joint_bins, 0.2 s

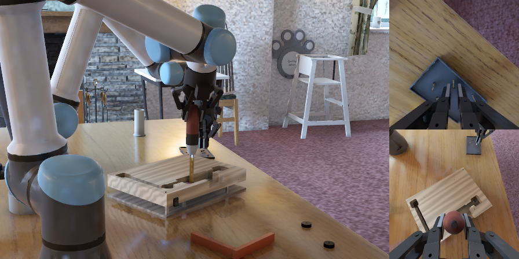R joints 18 -6 120 125 64 -65, 415 -50 236, 3 47 -88, 100 -7 0, 33. L joints -12 21 114 135 90 25, 603 393 40, -1 -1 -100, 60 -80 0, 11. Camera -56 -1439 525, 32 92 -22, 95 -32 2

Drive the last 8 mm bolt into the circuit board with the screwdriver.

128 128 128 128 128 128 68 128 128 128 128 128 128 33
